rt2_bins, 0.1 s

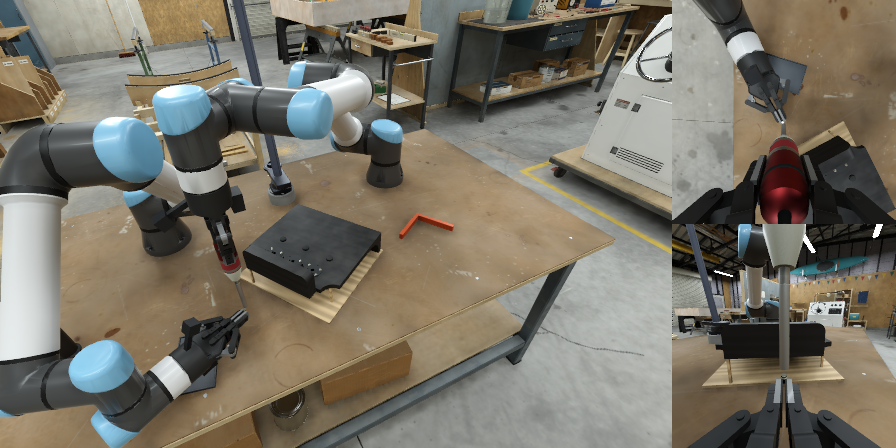R 553 -263 86, -50 87 -6, 87 50 -1, 3. L 540 -238 289, -1 -3 -100, -100 -7 1, 37. Camera 1076 -218 724, -72 29 -63, 41 91 -5

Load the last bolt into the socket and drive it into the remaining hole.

0 128 128 128 130 130 126 245 128 128 128 128 128 128 174
